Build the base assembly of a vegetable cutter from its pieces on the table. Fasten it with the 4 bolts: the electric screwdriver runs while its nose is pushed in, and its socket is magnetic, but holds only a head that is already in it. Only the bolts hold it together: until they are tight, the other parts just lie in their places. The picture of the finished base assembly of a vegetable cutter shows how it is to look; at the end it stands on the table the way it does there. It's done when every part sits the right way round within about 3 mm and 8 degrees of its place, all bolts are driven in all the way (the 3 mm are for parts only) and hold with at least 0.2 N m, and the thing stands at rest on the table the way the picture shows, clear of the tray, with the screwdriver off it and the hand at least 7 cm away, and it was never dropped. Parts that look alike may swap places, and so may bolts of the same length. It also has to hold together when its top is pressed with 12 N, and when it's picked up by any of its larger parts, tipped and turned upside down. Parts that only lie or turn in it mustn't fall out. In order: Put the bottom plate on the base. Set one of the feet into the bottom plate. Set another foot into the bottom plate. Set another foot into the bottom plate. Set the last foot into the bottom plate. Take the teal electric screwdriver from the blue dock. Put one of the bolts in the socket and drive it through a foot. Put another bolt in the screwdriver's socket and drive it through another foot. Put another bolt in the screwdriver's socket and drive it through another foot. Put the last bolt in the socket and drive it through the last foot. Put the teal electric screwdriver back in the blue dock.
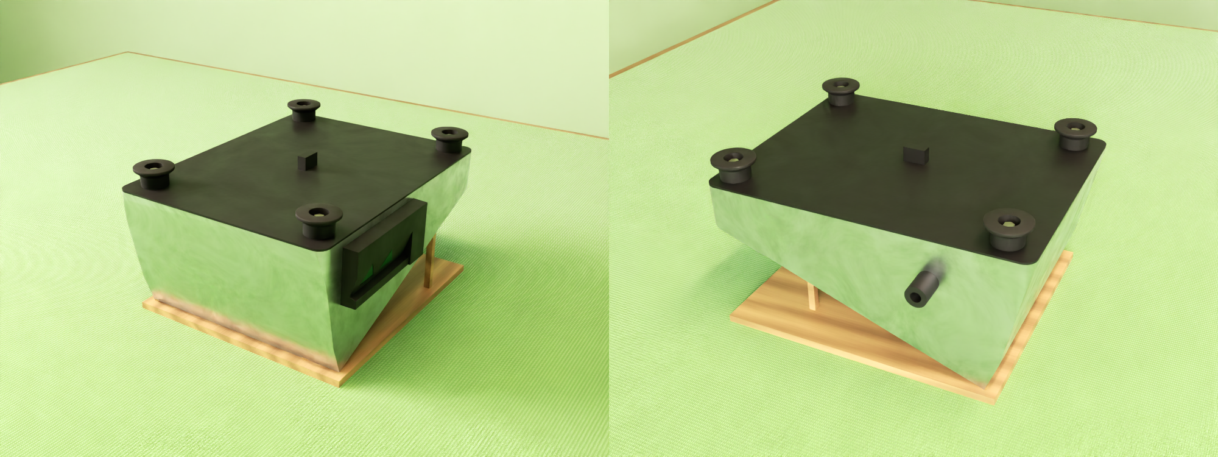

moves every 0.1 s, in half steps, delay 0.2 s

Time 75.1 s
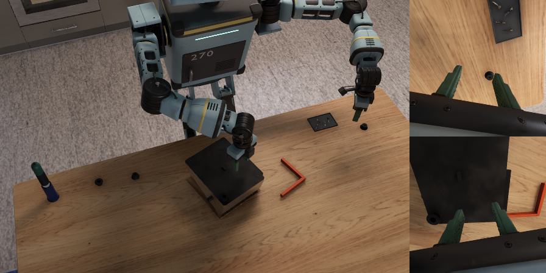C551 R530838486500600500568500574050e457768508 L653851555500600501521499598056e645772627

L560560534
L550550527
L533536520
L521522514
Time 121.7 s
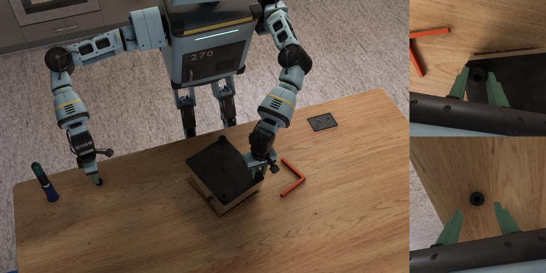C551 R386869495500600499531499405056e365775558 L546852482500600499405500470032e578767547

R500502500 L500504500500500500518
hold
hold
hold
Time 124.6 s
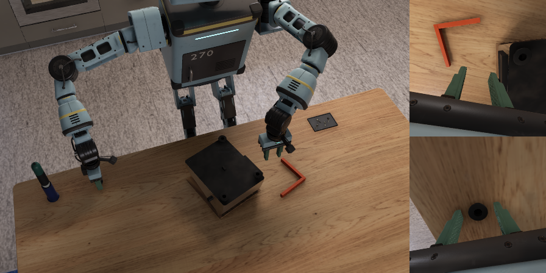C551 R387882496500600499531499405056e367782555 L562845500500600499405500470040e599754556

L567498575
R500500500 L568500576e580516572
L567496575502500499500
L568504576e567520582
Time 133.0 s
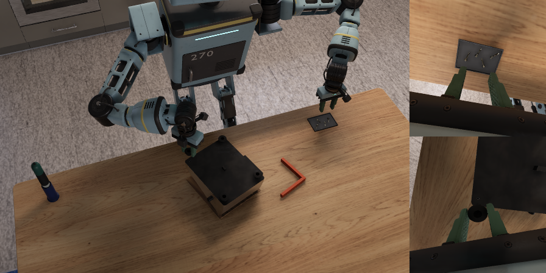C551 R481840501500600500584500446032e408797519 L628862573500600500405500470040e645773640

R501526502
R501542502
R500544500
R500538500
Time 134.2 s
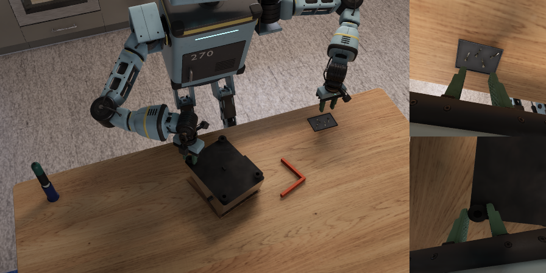C551 R482852501500600500584500446032e408803521 L628862573500600500405500470040e645773640

hold
hold
hold
hold
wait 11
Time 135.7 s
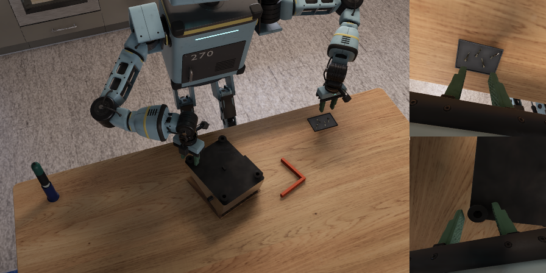C551 R482853501500600500584500446050e408803521 L628862573500600500405500470040e645773640

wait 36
R498484501
R494462499500500500510
R473452496
R444458491
R418468486
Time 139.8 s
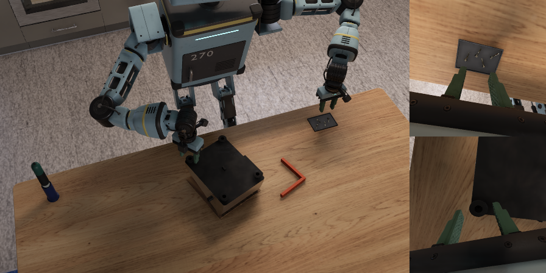C551 R481847501500600499584500447060e407801521 L628862573500600500405500470040e645773640

R405476483
R400480483e421458545
R400480483
R401480481
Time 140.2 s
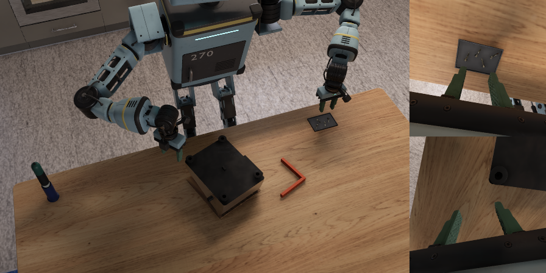C551 R462841498500600499584500446060e394795526 L627862573500600500405500470040e645773640

R401482481
R398480481
R398478484500500500500
R398480484
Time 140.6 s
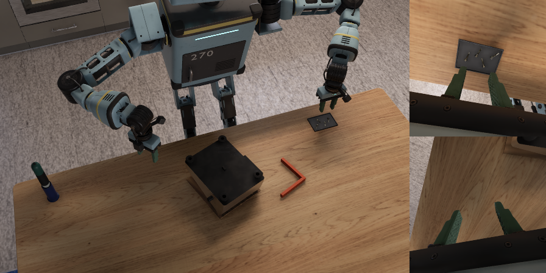C551 R440836494500600500584500446060e379786537 L628862573500600500405500470040e645773640

R398480484
R396480485
R398480484
R400480483
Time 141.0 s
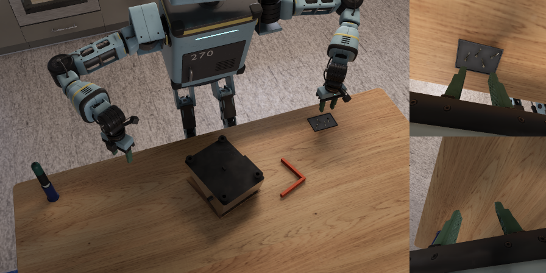C551 R418832491500600500585500447060e369777549 L628862573500600500405500470040e645773640

R400478483
R400478483
R400478483
R398478481
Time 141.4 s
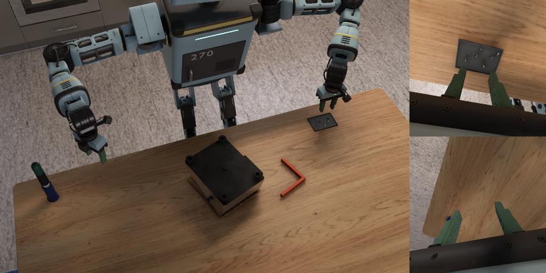C551 R395827488500600500585500447060e365771558 L628862573500600500405500470040e645773640

R398480481
R400482483
R400482483
R400480483
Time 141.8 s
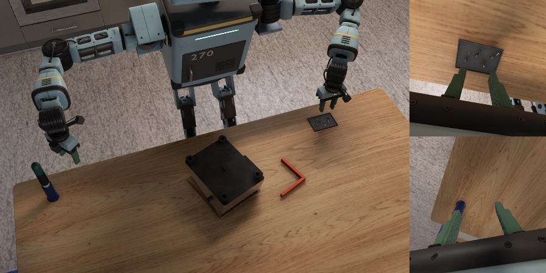C551 R373822484500600500585500447060e364768560 L628862573500600500405500470040e645773640

R401480481
R416484485
R439488490
R457490494
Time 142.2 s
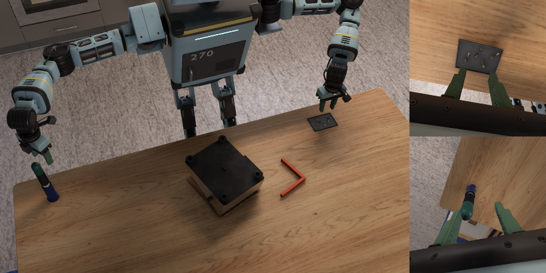C551 R351818481500600500585499447060e365771557 L628862573500600500405500470040e645773640

R469494494
R482496496
R493498498
hold
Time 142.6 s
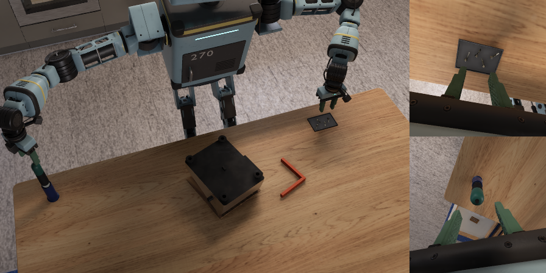C551 R342816479500600500584500447060e368773551 L628862573500600500405500470040e645773640

hold
hold
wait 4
R502512503
R505530506
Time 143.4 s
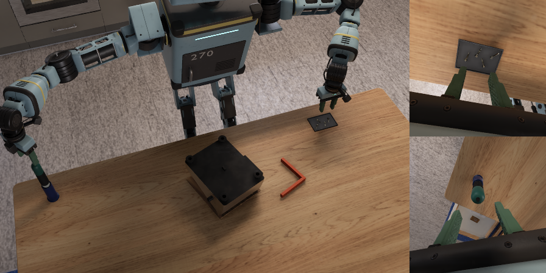C551 R342816479499600500584500447060e368773551 L628862573500600500405500470040e645773640

R508542507
R507548505
R502552503
R501554502
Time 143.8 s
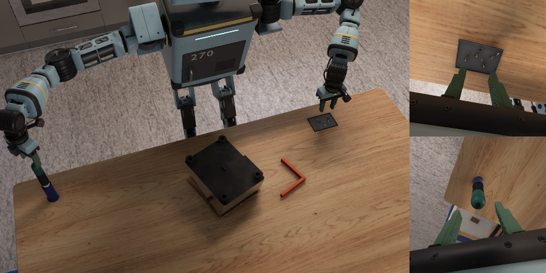C551 R342822480499600500584501447060e367773553 L628862573500600500405500470040e645773640

R500554500
R500554500
R500548500
R500540500
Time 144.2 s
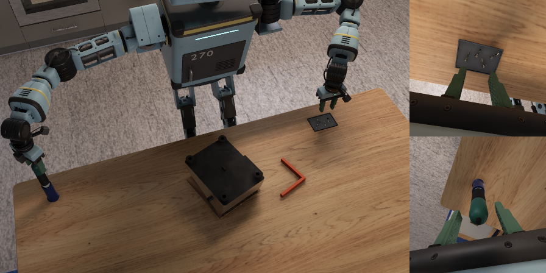C551 R343833481499600500584500446060e367774554 L628862573500600500405500470040e645773640

R500528500
R500518500
R500508500
hold
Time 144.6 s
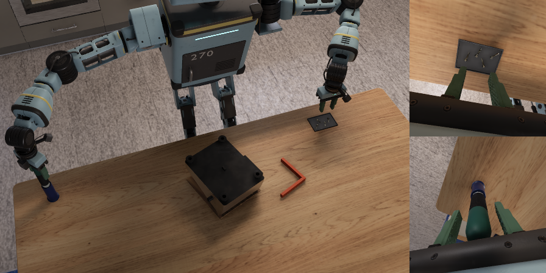C551 R343842481499600500585500447060e367777553 L628862573500600500405500470040e645773640

R500500500500500500460
R500500500500500500460
R500500500500500500460
R500500500500500500460
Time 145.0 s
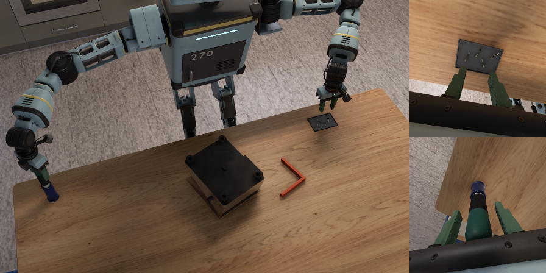C551 R343843481499600500585500447057e367777553 L628862573500600500405500470040e645773640

R500500500500500500467
hold
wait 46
R498494501 L500500500500508500474
R498474501 L500504500500530500500
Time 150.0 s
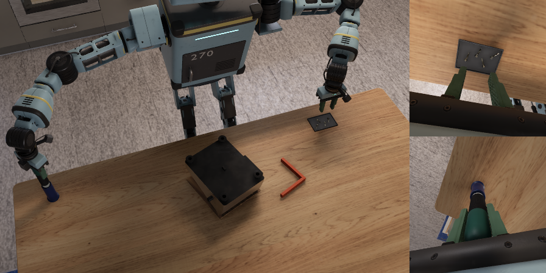C551 R343843481500600499585500447032e367777553 L628862573500600500405500470040e645773640

R498448501 L497508500500550500500
R500432500 L497510500500564500500
R502424499 L498510501500572500500
R502410499 L498510501500576500500
